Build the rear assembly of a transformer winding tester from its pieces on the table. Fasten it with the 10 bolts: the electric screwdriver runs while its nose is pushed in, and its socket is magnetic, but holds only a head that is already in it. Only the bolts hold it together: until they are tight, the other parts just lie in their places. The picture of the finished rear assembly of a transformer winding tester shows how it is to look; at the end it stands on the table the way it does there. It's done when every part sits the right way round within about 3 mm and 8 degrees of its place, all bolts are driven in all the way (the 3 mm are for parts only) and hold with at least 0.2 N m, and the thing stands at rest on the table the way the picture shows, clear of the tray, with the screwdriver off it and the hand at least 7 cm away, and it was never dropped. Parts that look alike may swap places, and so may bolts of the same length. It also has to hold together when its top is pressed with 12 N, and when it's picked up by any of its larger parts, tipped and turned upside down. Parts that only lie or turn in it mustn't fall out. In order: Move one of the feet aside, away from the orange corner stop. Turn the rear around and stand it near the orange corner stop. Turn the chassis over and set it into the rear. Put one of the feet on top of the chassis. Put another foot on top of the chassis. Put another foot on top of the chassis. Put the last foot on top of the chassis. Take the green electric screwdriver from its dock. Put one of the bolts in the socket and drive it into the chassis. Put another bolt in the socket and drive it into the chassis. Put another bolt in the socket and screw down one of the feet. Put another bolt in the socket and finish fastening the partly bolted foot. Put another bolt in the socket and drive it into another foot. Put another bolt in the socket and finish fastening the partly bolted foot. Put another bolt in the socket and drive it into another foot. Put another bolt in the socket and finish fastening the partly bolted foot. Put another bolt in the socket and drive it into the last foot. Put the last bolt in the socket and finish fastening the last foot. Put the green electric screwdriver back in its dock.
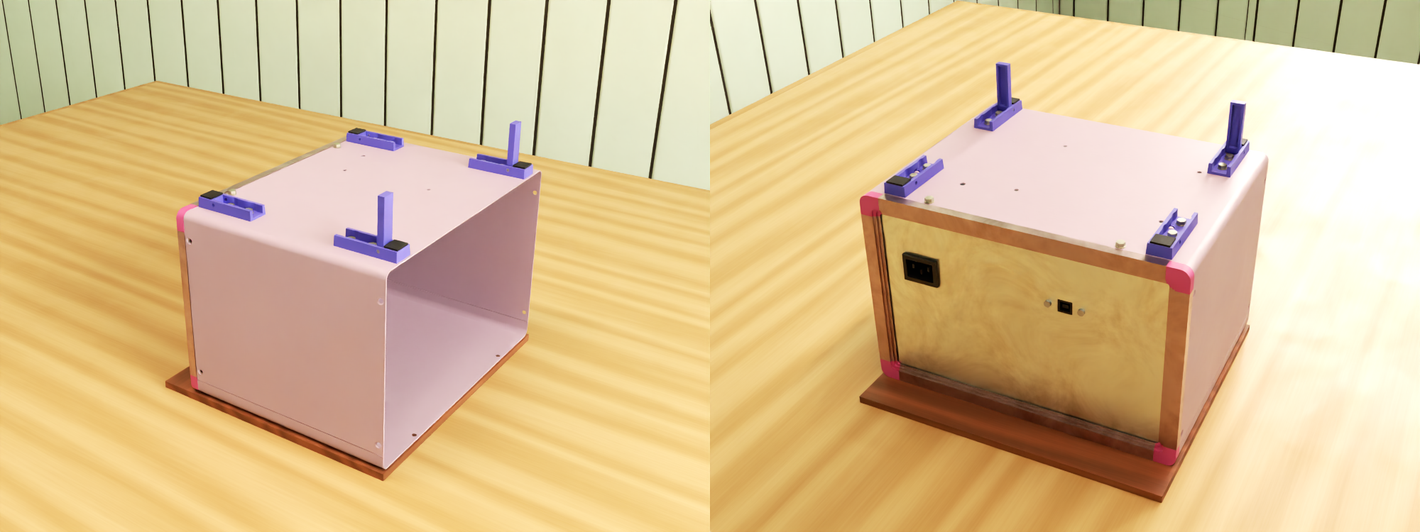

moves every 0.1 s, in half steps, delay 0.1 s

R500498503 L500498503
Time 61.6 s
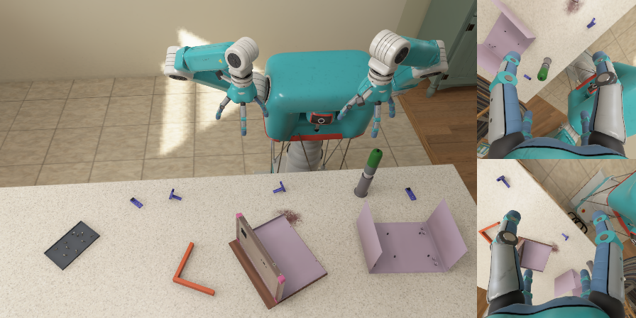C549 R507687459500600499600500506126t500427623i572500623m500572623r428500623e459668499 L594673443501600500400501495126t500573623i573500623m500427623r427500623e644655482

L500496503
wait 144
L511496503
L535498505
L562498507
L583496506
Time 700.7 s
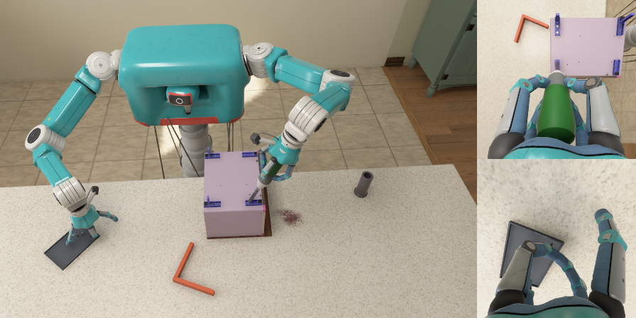C549 R386761403500600500555500416000t500497610i575500622m500504610r419500620e345717461 L526690406465594497431476568028t500523622i521500623m500482622r479500622e576668466

Li460497468r538496472
Li460497468r538496472
Li460497468r538496472
L503496503i460497468r538496472
Li460497468r538496472
L504496504i460497468r538496472
L504496504i460497468r538496472
L504496501i460497468r538496472
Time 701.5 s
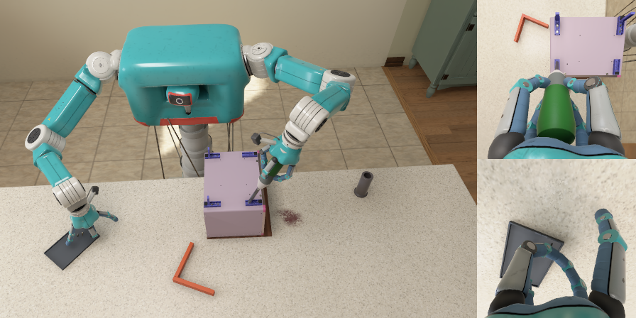C549 R386761403500600500555500416000t500497610i575500622m500504610r419500620e345717461 L527691406465593497431476568028t500523622i521500623m500482622r479500622e576668467

L504496501i460497468r538496472
L503496503i460497468r538496472
L494494503502500493500i460497468r538496472
L473490501502500479500i460497469r538496472
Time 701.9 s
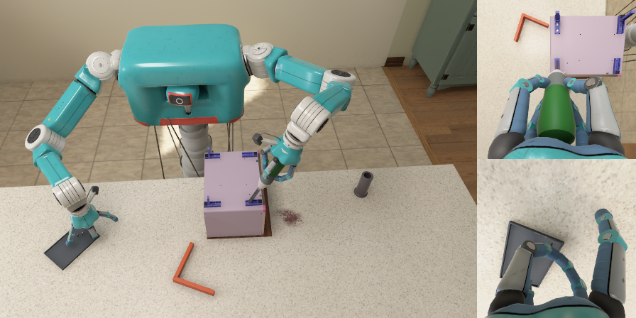C549 R386761403499600500555500416000t500497610i575500622m500504610r419500620e345717461 L527691406465594497431476568028t500523622i521500622m500482622r479500622e577668467

L452486499502500468500t500476487i460497469r538496472
L443488499501500466500i460496469r538496472
L448494501501500469500i460496469r538496472e441464474
L455494502500500472500i460497469r538496472e444458482
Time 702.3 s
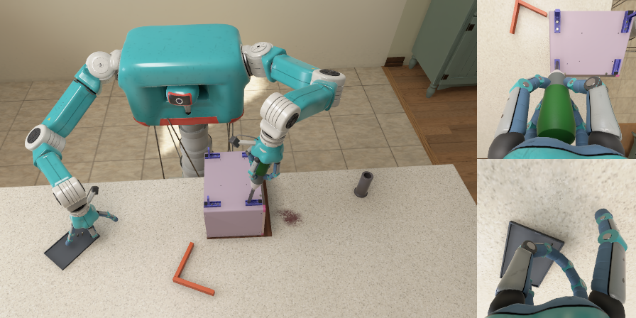C549 R386761403499600500555500416000t500497610i575500622m500504610r419500620e345717461 L518689406485599498427491568028t500523622i521500622m500482622r479500622e567663461

L463496502502500476500i460497469r538496472e455464488
L480498503i460497469r538496472
L496500501500500497500i460497469r538496472e494488503
Li460497469r538496472
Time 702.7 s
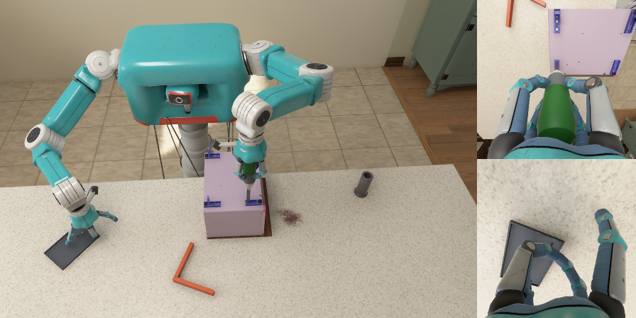C549 R386761403500600500555500416000t500497610i575500622m500504610r419500620e345717461 L512689406499600499427500568028t500523622i521500622m500482622r479500622e558656458

Li460497469r538496472
Li460497469r538496472
Li460497469r538496472
Li460497469r538496472
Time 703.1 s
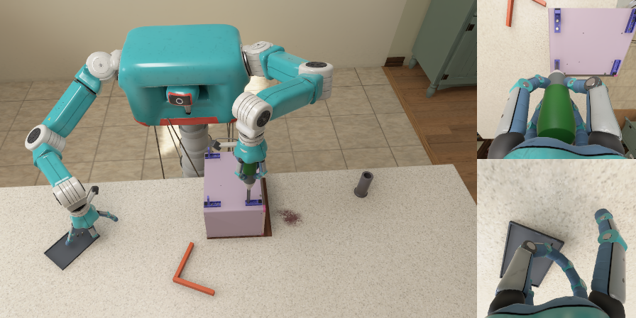C549 R386761403500600500555500416000t500497610i575500622m500504610r419500620e345718461 L513689406500600499427500568028t500523622i521500622m500482622r479500622e558655458

Li460497469r538496472
L500504503i460497469r538496472
L500508503i460497469r538496472
L500508503i460497469r538496472
L500508503i460497469r538496472
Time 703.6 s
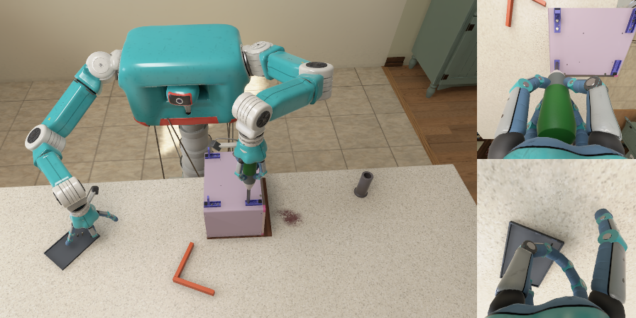C549 R386761403500600500555500416000t500497610i575500622m500504610r419500620e345718461 L512689406500600499427501568028t500523622i521500622m500482622r479500622e558655458

Li460497469m500536471r538496471
L501506501i460497469r538496471
Li460497469r538496471
Li460496470r538496472
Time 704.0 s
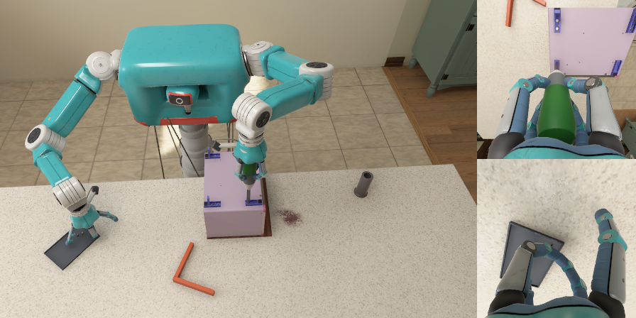C549 R386761403500600500555500416000t500497610i575500622m500504610r419500620e345718461 L512690406500600499427501568028t500523622i521500622m500482622r479500622e558655459

Li460496469r538496471
Li460496469r538496471
Li460496469r538496471
Li460496469r538496471
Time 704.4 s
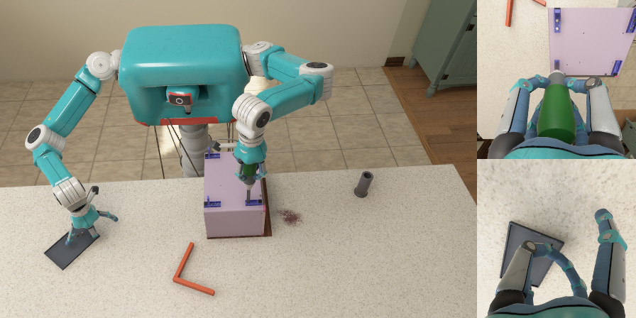C549 R386761403500600500555500416000t500497610i575500622m500504610r419500620e345718461 L512690406500600499427501568028t500523622i521500622m500482622r479500622e558655459

L501506501i460496469r538496471
Li460496469r538496471
Li460496469r538496471
Li460496469r538496471
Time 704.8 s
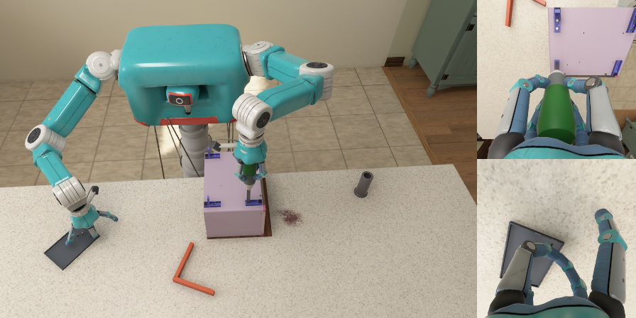C549 R386761403500600500555500416000t500497610i575500622m500504610r419500620e345718461 L512690406500600499427501568028t500523622i521500622m500482622r479500622e558655459

Li460496469r538496471
Li460496469r538496471
L500506503i460496469r538496471
Li460496469r538496471
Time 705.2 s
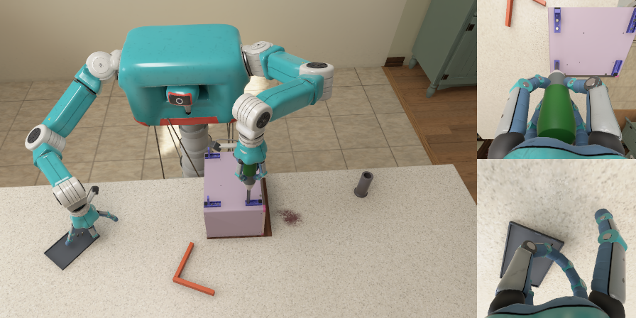C549 R386761403500600500555500416000t500497610i575500622m500504610r418500620e345718461 L512690406500600499427501568028t500523622i521500622m500482622r479500622e558655459

Li460496470r538496472
Li460496470m500536472r538496472
Li460496470r538496472
L501506501i460496469m500536471r538496471
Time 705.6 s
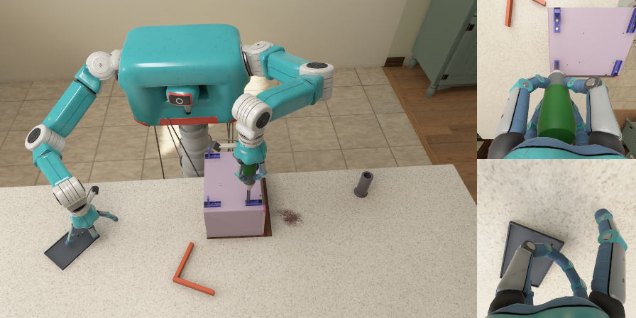C549 R386761403500600500555500416000t500497610i575500622m500504610r418500620e345718461 L512690406500600499427501568028t500523622i521500622m500482622r479500622e558655459

Li460496469r538496471
Li460496469r538496471
Li460496469r538496471
Li460496469r538496471
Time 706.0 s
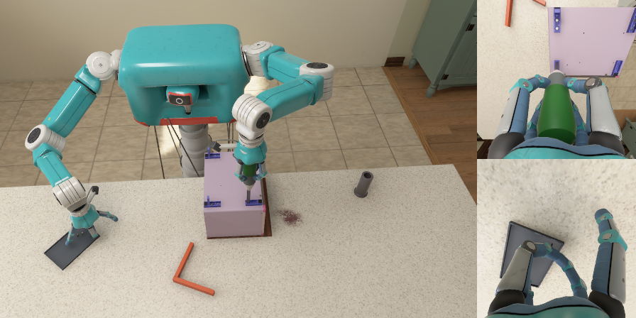C549 R386761403500600500555500416000t500497610i575500622m500504610r418500620e345718461 L512690406500600499427501568028t500523622i521500622m500482622r479500622e559656459

Li460496469r538496471
Li460496469r538496471
Li460496470m500536472r538496472
Li460496470r538496472
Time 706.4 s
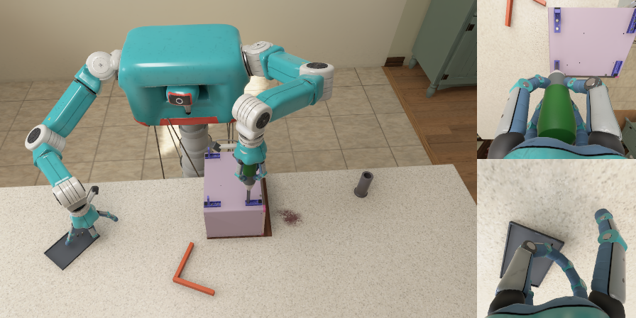C549 R386761403500600500555500416000t500497610i575500622m500504610r418500619e345718461 L512690406499600499426501568028t500523622i521500622m500482622r479500622e559656458

Li460496470r538496472e502544484
Lt500475486i460496469m500536471r538496471
L503504500i460496469r538496471
L501498501i460496470r538496472
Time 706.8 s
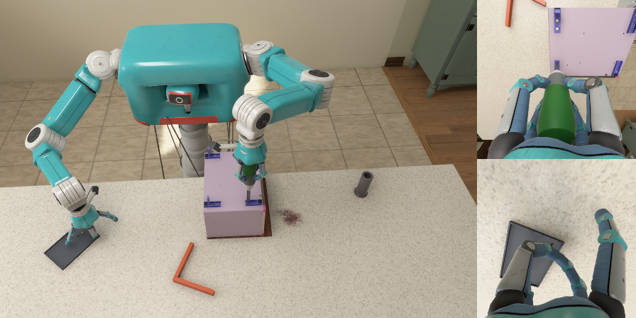C549 R386761403500600500555500416000t500497610i575500622m500504610r418500619e345717461 L512690406499600499427500568028t500523622i521500622m500482622r479500622e559660457

L499492501i460496470r538496472e499488504
L501484501i460496469r538496471
L503474503i460496470m500537471r538496472e496476507
L504458501i460496469m500537469r538496471e493464510
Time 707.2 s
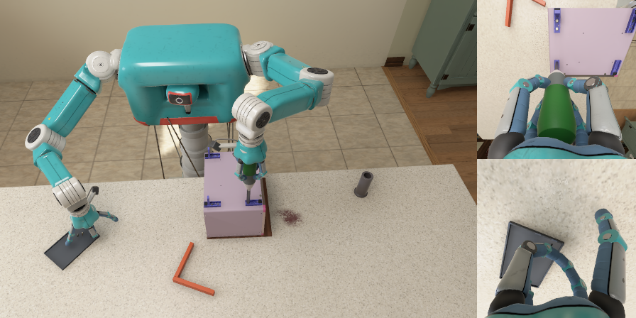C549 R386761403499600500555500416000t500497610i575500622m500504610r418500619e345717461 L513689406500600500427500568028t500523622i521500623m500482622r479500622e558659457

L506448503i460496469r538496471e490458513
L506456503i460496469r538496471
L504472501i460496469r538496471e493480507
L501482501i460496469r538496471
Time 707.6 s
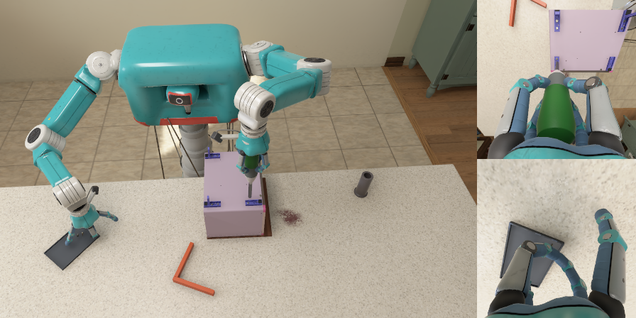C549 R386761403499600500555500416000t500497610i575500622m500504610r418500619e345717461 L514681406499600499427500568028t500523622i521500623m500482622r479500622e556652459

Li460496469r538496471
Li460496469r538496471
Li460496469r538496471
Li460496469r538496471
Li460496469r538496471
Li460496469r538496471
Li460496469r538496471
Li460496469r538496471
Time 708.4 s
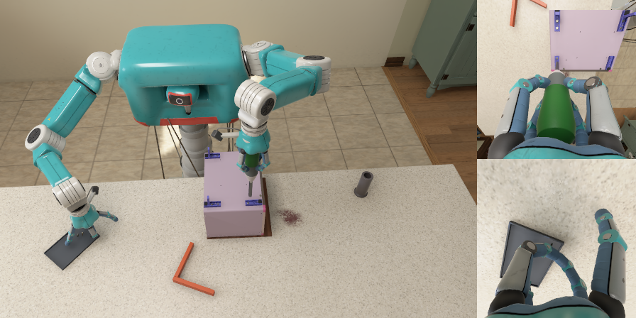C549 R386761403499600500555500416000t500497610i575500622m500504610r417500619e345717461 L514680406499600499427500568028t500523622i521500623m500482622r479500622e556650460

Li460496469r538496471
Li460496469r538496471
Li460496469r538496471
Li460496469r538496471
Li460496469r538496471
Li460496469r538496471
Li460496469r538496471
Li460496469r538496471
Li460496469r538496471
Li460496469r538496471
Li460496469r538496471
Li460496469r538496471
Li460496469r538496471
Li460496469r538496471
Li460496469r538496471
Li460496469r538496471
Li460496469r538496471
Li460496469r538496471
Li460496469r538496471
Li460496469r538496471
Li460496469r538496471
Li460496469r538496471
Li460496469r538496471
Li460496469r538496471
Li460496469r538496471
Li460496469r538496471
Li460496469r538496471
Li460496469r538496471
Li460496469r538496471
Li460496469r538496471
Li460496469r538496471
Li460496470r538496472
Li460496470r538496472
Li460496469r538496471
Li460496469r538496471
Li460496469r538496471
Li460496469r538496471
Li460496469r538496471
Li460496469r538496471
Li460496469r538496471
Li460496469r538496471
Li460496469r538496471
Li460496469r538496471
Li460496469r538496471
Li460496469r538496471
